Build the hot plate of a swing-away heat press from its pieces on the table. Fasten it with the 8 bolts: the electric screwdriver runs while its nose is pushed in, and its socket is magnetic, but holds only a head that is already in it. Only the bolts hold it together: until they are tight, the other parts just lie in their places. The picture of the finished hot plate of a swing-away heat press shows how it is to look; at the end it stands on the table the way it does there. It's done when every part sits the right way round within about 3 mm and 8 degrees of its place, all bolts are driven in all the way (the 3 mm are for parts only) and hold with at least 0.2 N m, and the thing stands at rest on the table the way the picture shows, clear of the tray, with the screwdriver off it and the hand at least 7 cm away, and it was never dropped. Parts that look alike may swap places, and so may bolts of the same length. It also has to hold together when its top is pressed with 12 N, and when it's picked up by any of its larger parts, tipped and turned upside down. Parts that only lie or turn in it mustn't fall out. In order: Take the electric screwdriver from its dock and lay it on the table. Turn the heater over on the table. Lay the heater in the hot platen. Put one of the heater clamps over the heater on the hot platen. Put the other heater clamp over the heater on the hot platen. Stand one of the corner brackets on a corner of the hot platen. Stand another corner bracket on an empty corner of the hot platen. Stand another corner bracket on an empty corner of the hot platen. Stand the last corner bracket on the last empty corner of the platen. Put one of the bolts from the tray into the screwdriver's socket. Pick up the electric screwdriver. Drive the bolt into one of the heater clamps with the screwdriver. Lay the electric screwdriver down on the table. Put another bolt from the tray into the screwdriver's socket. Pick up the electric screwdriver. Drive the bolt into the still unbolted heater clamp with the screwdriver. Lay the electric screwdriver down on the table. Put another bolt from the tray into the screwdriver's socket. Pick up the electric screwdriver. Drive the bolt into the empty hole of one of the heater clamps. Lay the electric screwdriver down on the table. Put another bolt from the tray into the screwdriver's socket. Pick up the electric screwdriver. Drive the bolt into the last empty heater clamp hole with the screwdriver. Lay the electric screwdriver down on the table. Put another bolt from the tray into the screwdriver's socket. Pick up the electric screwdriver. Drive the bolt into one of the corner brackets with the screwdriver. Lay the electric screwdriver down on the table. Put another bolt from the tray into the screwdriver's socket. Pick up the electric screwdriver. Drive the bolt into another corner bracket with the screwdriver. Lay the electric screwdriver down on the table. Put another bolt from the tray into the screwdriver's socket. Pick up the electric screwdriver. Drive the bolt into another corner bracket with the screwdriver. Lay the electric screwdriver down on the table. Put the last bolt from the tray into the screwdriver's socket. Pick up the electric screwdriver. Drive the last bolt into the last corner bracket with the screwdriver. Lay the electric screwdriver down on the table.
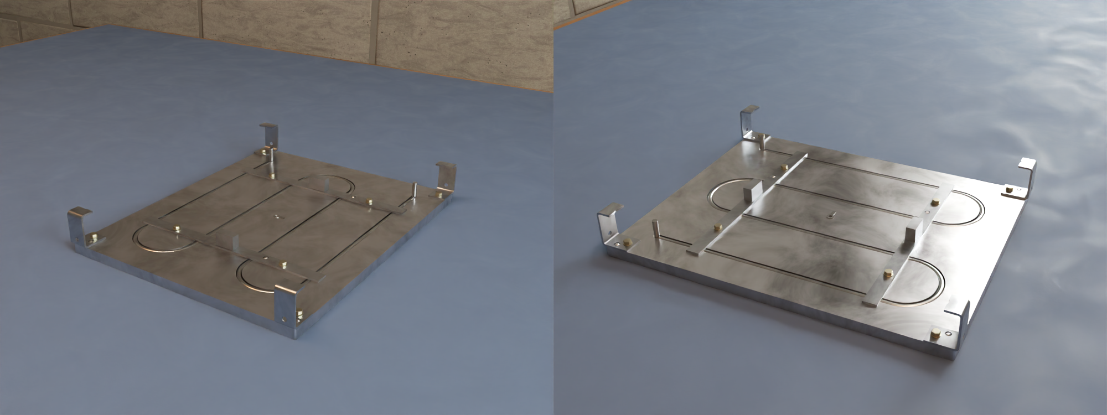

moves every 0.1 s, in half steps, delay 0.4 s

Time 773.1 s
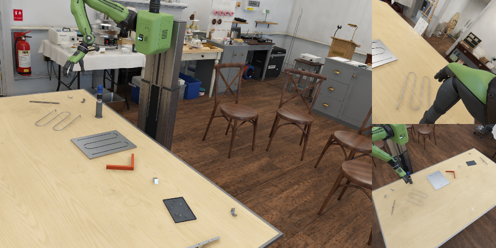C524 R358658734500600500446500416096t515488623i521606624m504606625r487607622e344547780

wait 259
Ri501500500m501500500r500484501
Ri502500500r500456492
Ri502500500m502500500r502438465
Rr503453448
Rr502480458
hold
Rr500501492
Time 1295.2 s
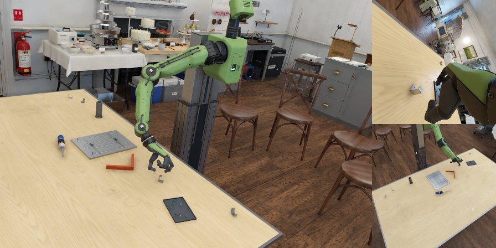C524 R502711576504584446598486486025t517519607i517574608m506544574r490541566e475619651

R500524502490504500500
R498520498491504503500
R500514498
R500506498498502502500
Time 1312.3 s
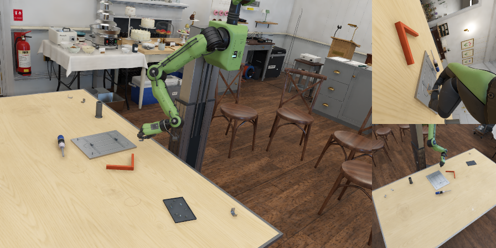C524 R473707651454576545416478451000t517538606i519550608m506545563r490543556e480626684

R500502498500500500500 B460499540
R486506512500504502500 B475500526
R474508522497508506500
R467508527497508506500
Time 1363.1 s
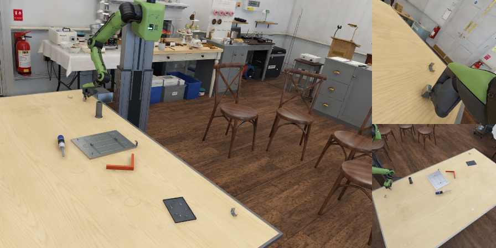C524 R357720800487599505408486536000t521544580i517548624m506543574r490540566e360632840

R502476500
R502486498
hold
hold
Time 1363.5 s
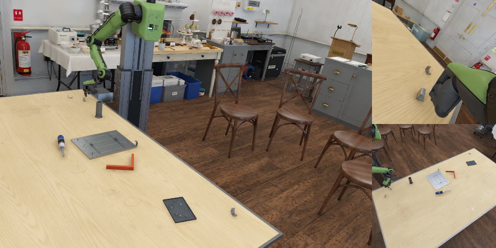C524 R358714802485599504407485535000t521544580i517548624m506543574r490540566e357629841

hold
hold
hold
hold
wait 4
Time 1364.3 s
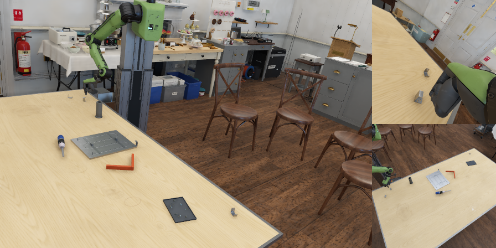C524 R358712802484599504408484535000t521544580i517548625m506543574r490540566e356627842

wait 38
R500494500
R500488500500500502500
R500488500
hold
hold
hold
hold
hold
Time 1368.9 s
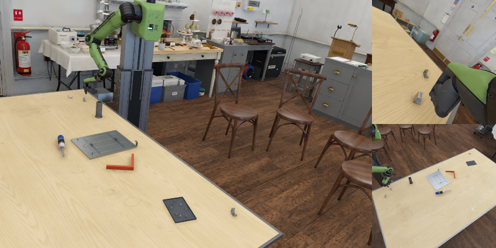C524 R358710802484599504408483535000t521544580i517548624m506543574r490540566e355627842

Rt500500502i500503501
Rt499498518i498517504
Rt496481538i497538503
Rt495458540i498549499
Rt496448524i500541496
Rt498464506
Rt499483498
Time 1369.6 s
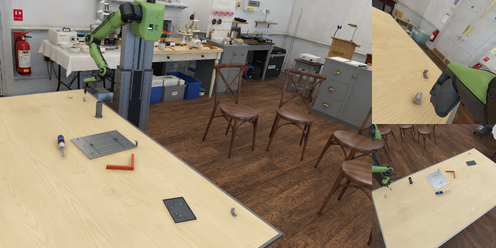C524 R358710802483599504408483535000t521544591i516558627m506543574r490540566e355627842

Rt499494498
hold
hold
hold
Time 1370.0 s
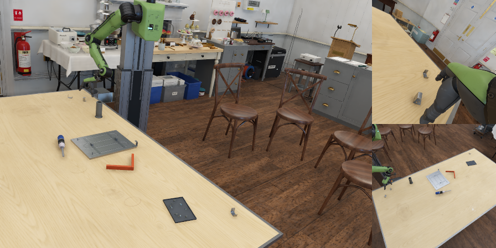C524 R358710802483599504408483535067t516492624i515603625m506543574r490540566e355627842

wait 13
R503496494500492498500t500514502i499492501
R507488481503480492500t501517500i500488501
R513484474506470489500t500515497i500489500
R515484470508466487500t500510491i500494498
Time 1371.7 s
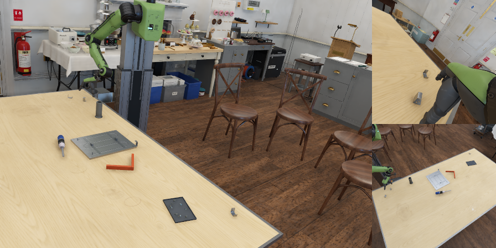C524 R358710802483599504408483535071t515488623i515604624m506543574r490540566e355627842

R515486474508466489500t501511484i500492488
R515486474508466489500t501510486i501488482
R515488474508466489500t500506492i501490485
R517490474508466491500t500504497i501497493
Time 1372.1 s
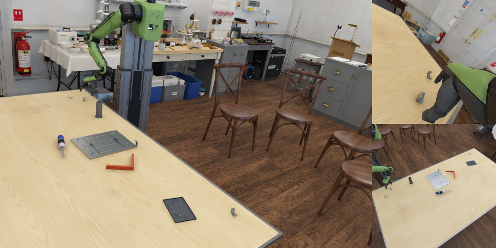C524 R359708798488599504403487523048t515504623i515591626m506543574r490540566e353624841

R516492476508466491500t500503499i500497498
R516494478508466491500t500507498i500496498m500500499r500500499
R516494478508464491500t501513497i502489497m500500497r500500497
R516494476507464493500t501516495i502486495
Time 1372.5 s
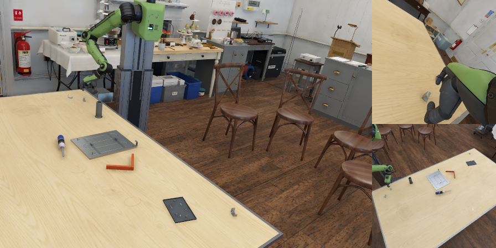C524 R362705793494600508400495498029t516516607i516578609m506543574r490540566e349621838

R516496478507464493500t500495501i500502501m500500501r500500501
R518496479507464493500r500500503
R518498481507464493500
R519500481507466495500i499503501
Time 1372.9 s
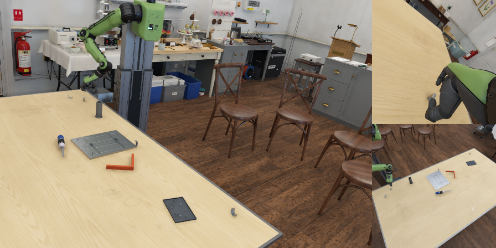C524 R365704788498599513404502473019t516524605i517572606m506543573r490540565e346618836

R519500481507466495500
R519500481505464495500
R519500483505464495500
R519500485505464495500
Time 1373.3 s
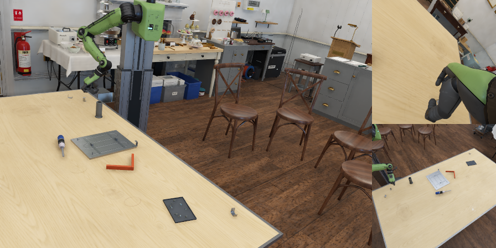C524 R369703784499598518414509449023t517520606i517573607m506543574r490540566e344616833

R521500485505464495500
R521500485503464496500
R520500487503464496500
R522500488503464496500
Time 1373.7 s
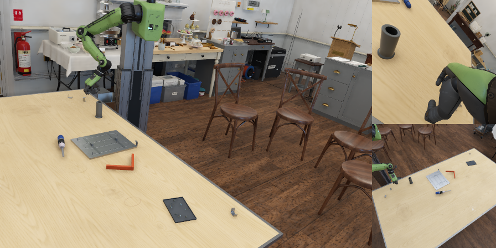C524 R372703780497597522430514430025t517519606i516574607m506543574r490540566e343615831

R524502490501464496500
R526502490501464496500
R524502492501464496500
R526500492499464496500
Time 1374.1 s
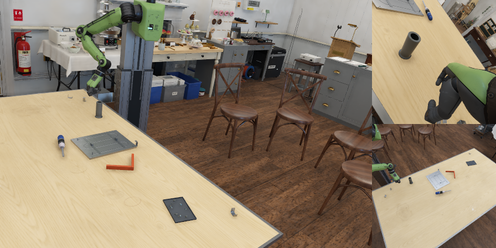C524 R376703777494597524452518414025t517519606i516574607m506543574r490540566e343614829

R523500494499464496500
R525500494498462498500
R525502496496462497500
R527502497496464497500
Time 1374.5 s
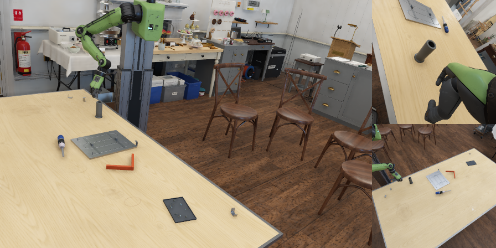C524 R381703775490597523476520405025t517519606i516574607m506543574r490541566e343614829

R527502498494464497500
R529502499494464497500
R526502502492464497500
R528502503492466497500
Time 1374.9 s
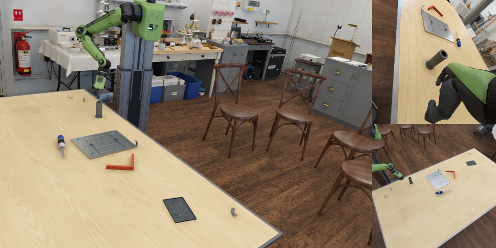C524 R386703773486597518503519402025t517519606i516574607m506543574r490540566e343614830

R528502503490466496500
R528504503489466496500
R528504503488466498500
R530504505486466498500
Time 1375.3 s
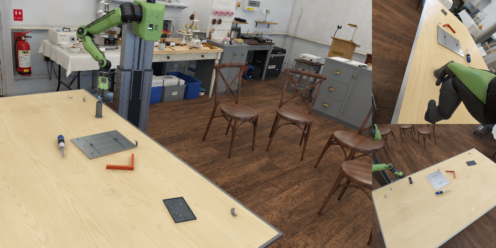C524 R391704772484598511529515405025t517519606i516574607m506543574r490541566e343615832

R528502505486470498500
R519502505488476498500
R515502505490482500500
R513502504492484501500
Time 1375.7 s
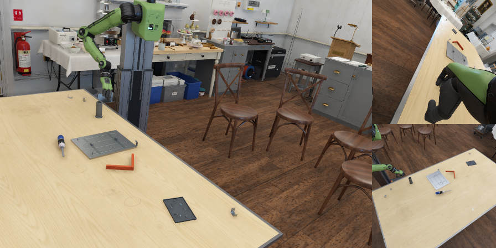C524 R397705772484599499552507415025t517519606i516574607m506543574r490540566e345617835

R513502504490486498500
R513502504490486498500
R513502506490486500500
R515502505490486500500
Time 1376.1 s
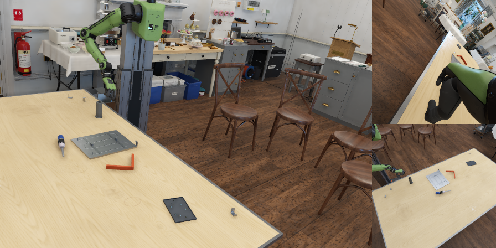C524 R402705773486598487567500425025t517519606i516574607m506543574r490541566e347619839

R515502505488486500500
R515502505488486500500
R513502506488486500500
R513504506488486500500
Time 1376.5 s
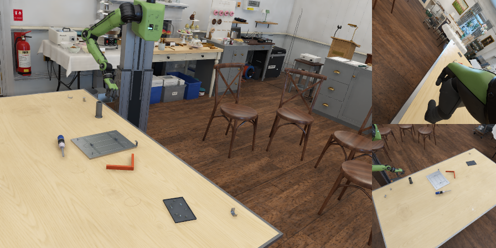C524 R405706773488597479574494433025t517519606i516574607m506543574r490541566e349620842

R511502506490490500500
hold
hold
hold
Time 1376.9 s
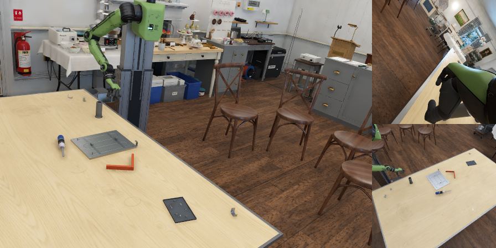C524 R408706774490595469580489441025t517519606i516574607m506543574r490541566e352622846

hold
R500500500
B501500498
R498502500 B503500493
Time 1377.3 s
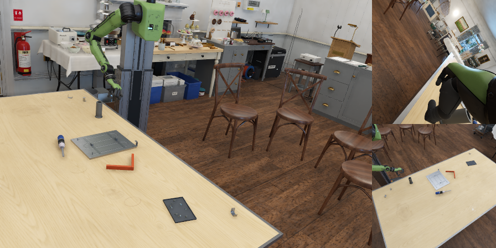C524 R409706774492593464583487446025t517519606i516574607m506543574r490541566e354622848

R496504501502500500500 B506500485
R491506503504502499500 B509500475
R487508504504504499500 B512500466
R485508506506504499500 B516499458
